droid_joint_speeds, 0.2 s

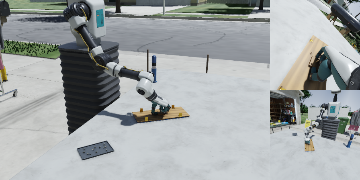R joints 29 4 55 35 -60 -49, 557 -178 6, -4 9 -100, 79 62 2, 22, tips 16 22 106, 17 72 107, 6 45 63, -10 43 56, -22 42 51. Torso joints 430. Base. Camera 1028 -1511 692, -40 84 -35, 91 42 -1

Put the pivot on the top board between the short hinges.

[-0.01, 0.00, 0.04, -0.01, -0.02, 0.02, 0.93, 0.000, 0.000, 0.000, 0.000, 0.000, 0.000, 0.000, 0.000, 0.000, 0.000, 0.000, 0.000, 0.000, 0.000, 0.000, 0.000, 0.000, 0.000, 0.00]
